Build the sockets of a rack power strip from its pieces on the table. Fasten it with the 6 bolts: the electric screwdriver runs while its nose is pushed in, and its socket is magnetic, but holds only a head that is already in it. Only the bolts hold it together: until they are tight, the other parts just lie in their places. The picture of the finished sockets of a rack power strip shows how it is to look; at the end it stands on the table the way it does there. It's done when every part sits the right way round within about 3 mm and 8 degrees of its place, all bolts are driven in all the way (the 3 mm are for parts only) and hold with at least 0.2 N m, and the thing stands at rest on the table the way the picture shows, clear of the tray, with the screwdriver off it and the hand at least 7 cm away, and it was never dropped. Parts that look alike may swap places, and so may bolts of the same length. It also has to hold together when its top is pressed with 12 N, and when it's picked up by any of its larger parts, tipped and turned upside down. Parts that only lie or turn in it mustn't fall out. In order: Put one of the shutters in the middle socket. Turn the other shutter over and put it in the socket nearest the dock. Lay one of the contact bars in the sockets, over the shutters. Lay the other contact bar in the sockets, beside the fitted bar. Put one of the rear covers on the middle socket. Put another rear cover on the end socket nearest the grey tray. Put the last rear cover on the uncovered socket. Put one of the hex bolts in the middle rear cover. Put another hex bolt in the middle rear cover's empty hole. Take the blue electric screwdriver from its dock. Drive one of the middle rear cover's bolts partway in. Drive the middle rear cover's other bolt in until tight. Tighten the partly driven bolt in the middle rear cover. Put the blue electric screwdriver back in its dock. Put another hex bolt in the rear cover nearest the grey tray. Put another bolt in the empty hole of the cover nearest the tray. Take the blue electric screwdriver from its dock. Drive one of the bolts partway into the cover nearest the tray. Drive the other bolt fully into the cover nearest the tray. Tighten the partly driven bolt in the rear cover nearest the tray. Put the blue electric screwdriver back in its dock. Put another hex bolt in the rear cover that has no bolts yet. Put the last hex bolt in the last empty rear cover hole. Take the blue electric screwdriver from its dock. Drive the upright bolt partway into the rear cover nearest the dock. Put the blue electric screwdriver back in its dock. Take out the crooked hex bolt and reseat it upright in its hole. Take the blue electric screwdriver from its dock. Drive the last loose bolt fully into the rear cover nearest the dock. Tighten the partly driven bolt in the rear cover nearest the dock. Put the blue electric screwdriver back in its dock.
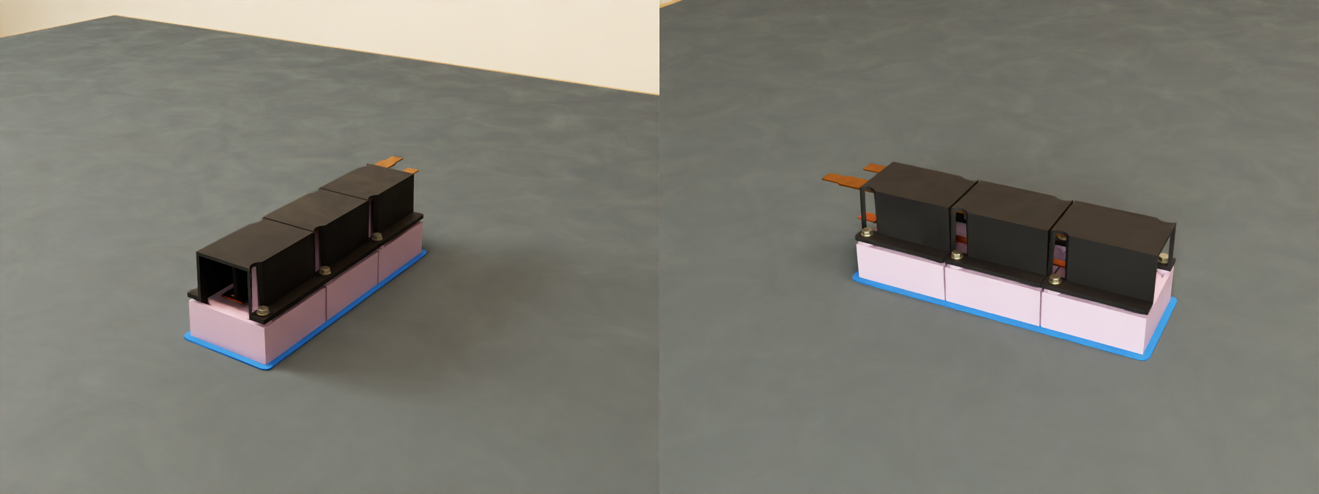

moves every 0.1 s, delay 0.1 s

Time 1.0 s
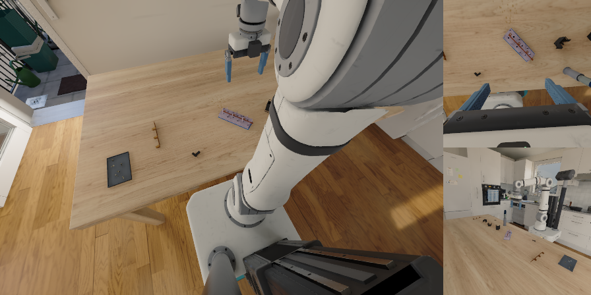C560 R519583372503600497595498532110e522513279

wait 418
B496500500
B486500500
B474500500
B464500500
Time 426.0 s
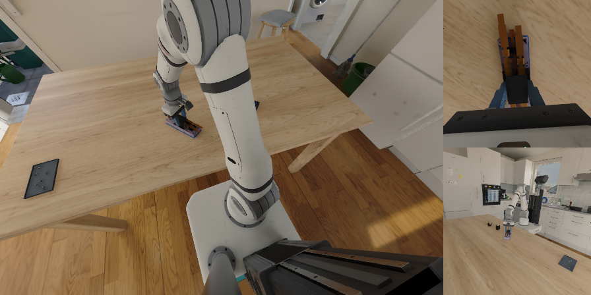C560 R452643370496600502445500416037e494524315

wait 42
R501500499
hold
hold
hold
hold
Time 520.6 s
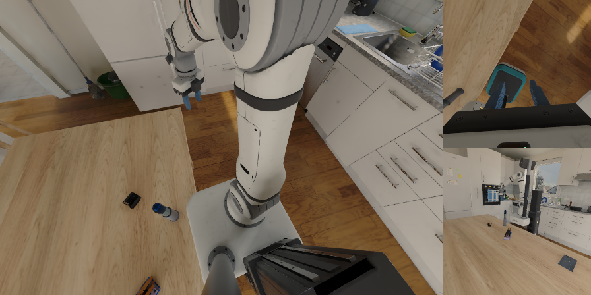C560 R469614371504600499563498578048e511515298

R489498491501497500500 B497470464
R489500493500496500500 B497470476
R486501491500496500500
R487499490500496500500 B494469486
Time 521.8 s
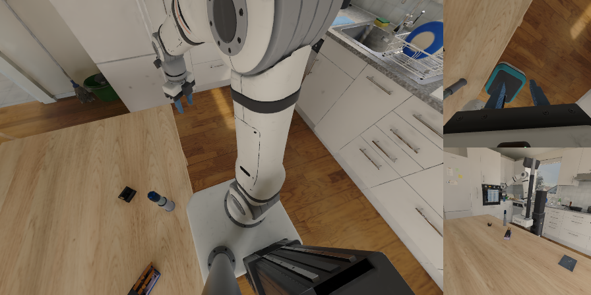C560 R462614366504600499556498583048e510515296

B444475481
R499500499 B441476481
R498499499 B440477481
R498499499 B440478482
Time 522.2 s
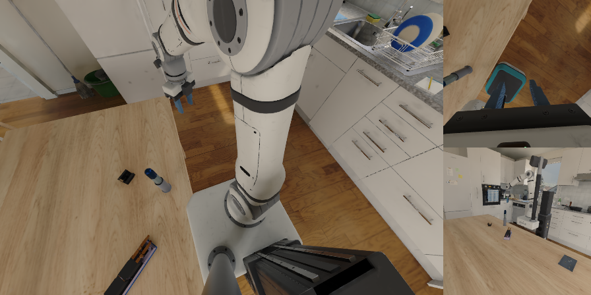C560 R462614366504600499557498582048e510515296

R498500500 B442479482
R498500499 B444479482
B447480481
R498500500 B451481481
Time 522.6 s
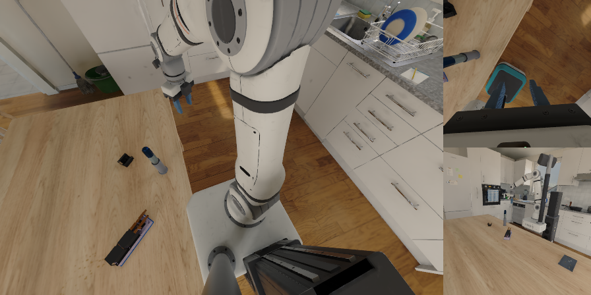C560 R461614366504600499557498582048e510515297

R498500500 B456481481
B462482482
R499500500 B469482481
R498501500 B476482481
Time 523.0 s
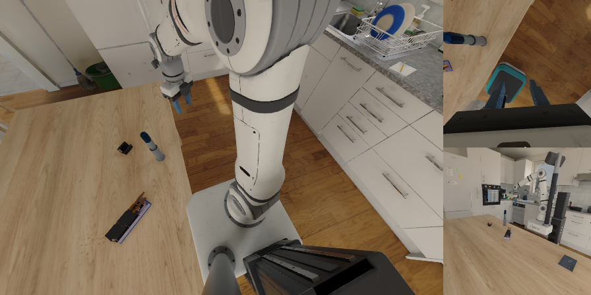C560 R460614365504600500557498582048e509515297

B483482481
B491482481
R499500500 B497482483
R497500500 B500483492
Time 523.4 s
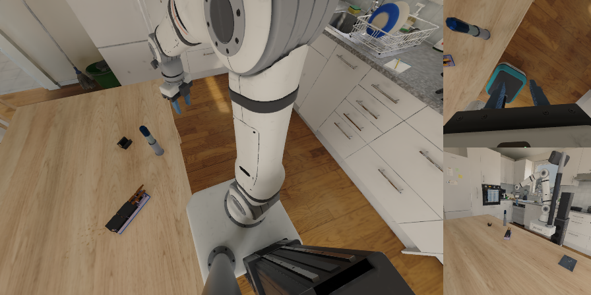C560 R460614365504600500557498582048e509515297

R491500494500498500500 B500483504
R486499489500496500500 B500483516
R483500487500495500500 B500483529
R480500485500494500500 B500483543
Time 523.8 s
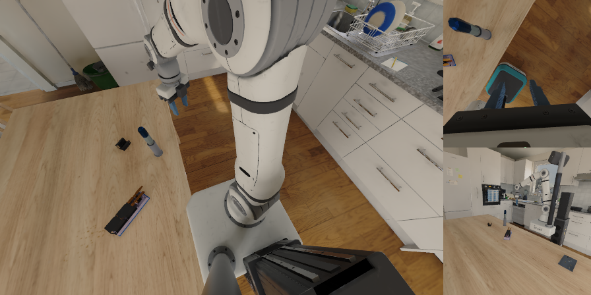C560 R456614363504600500554498584048e508515297

R479500483500494501500 B501483556
R481500483500494501500 B501484564
R483500486500495500500 B500484574
R485500486500495500500 B500484583
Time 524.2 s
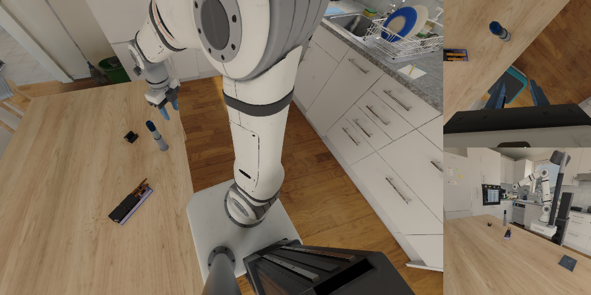C560 R448614356504600500547498588048e507515295

R486499486500496500500 B501486590
R485501487499496500500 B501487600
R486501487499496500500 B500486610
R488499486500496501500 B500488616
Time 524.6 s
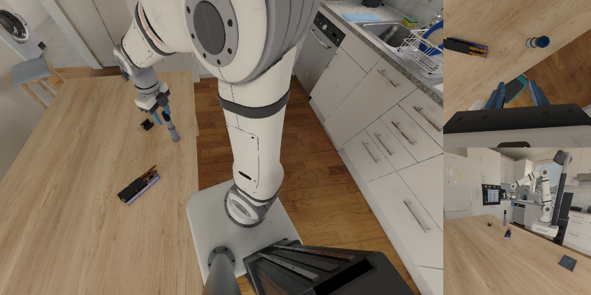C560 R441614350504600500541498591048e505515294

R488499487500496501500 B500490621
R487501489500497500500 B500491628
R491500489500497500500 B500492631
R492499491 B502495632
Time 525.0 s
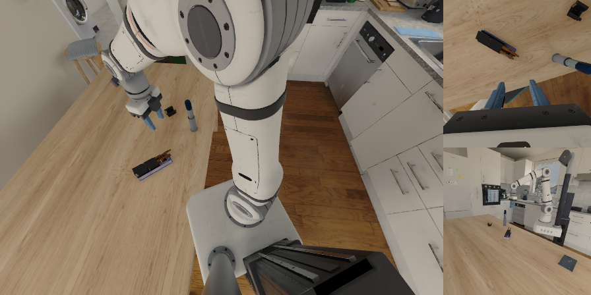C560 R436614345504600500536498593048e503516293

R491501495500498500500 B501494633
R497500496 B499494634
R501497496 B502499627
R496501503500501500500 B504501623
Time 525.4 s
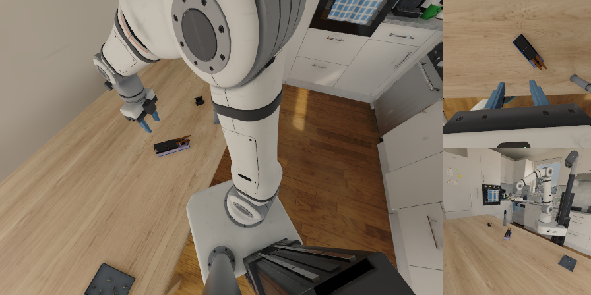C560 R433614342504600501533498594048e501516294

R499503507500502500500 B500496618
R512496504500502501500 B501498615
R506498505500502500500 B504504606
R496505510499503499500 B503500601
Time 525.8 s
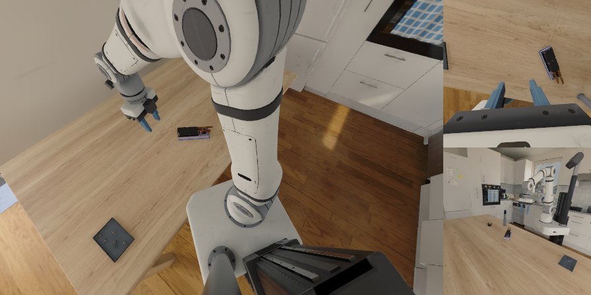C560 R433613344503600501535498594048e500516294

R511499509500503500500 B501497598
R514495506501503501500 B503502591
R499504509 B502502590
R504501506500502500500 B499499584
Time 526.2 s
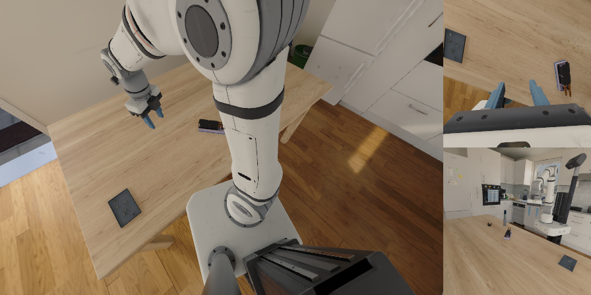C560 R436614347504600500539498592048e503516294

R512495504500502501500 B501503577
R503501508500503500500 B502505570
R502504511500503499500 B499502562
R514497507500503500500 B500503556
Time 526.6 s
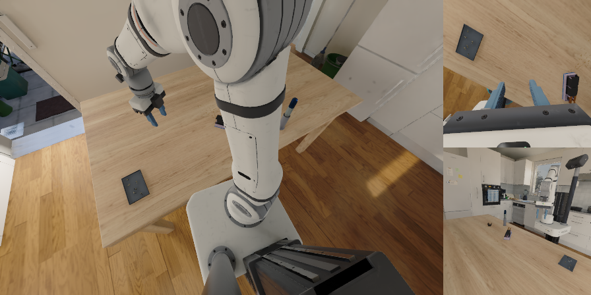C560 R439615349504600500542498591048e505516294

R511499510500504500500 B501506545
R506503513500504500500 B500504537
R514499511500504500500 B500504529
R515498510500504500500 B500505520
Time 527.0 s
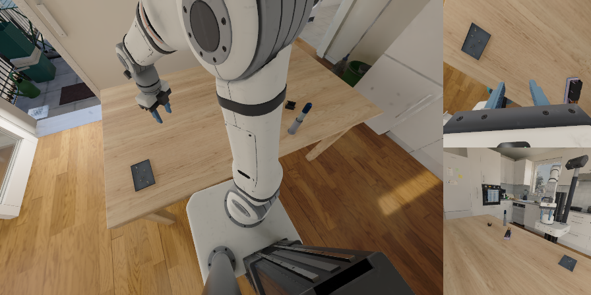C560 R443615354504600500547498588048e505516295

R509502512500504500500
R511501510500504500500
R511498507
R506499505500502500500
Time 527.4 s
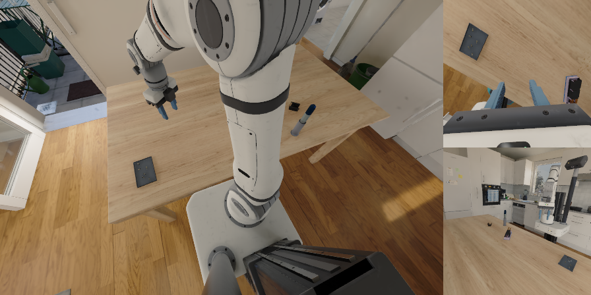C560 R448614358504600499552499585048e506516296

R503500503
R502500501
R501500501
hold
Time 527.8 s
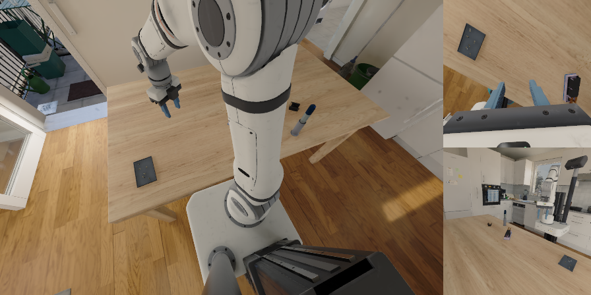C560 R450614360503600499553499585048e506516297

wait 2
B500500500
hold
R500501500
R500504500e500504500
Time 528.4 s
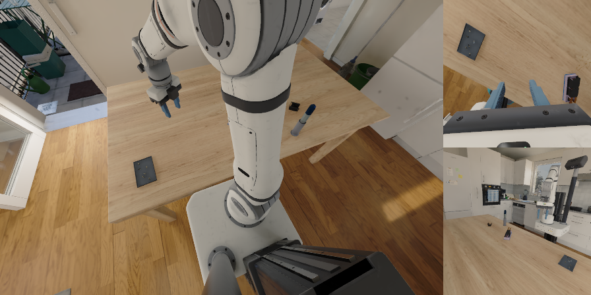C560 R450614360504600499553499585048e506516297

R500510500e500510500
R500516500e500517500
R500521500e501522499
R500526500e501527499
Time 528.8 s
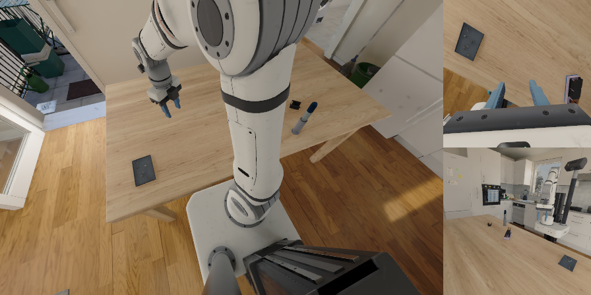C560 R450615361504600499553499585048e506515297

R500530500e501532499
R500533500e501536499
R500535500e502541498
R500535500e503546496
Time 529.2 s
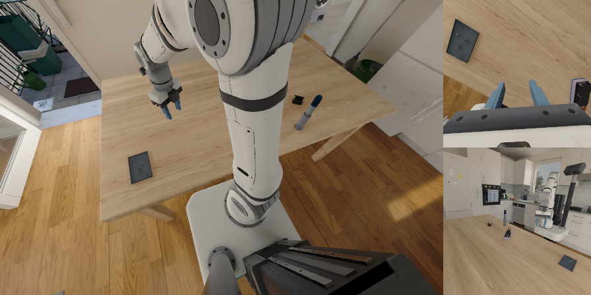C560 R450618361503600499553499585048e505515298

R500535500e505550494
R500533500e506552493
R500529500e508553491
R500525500e509553490
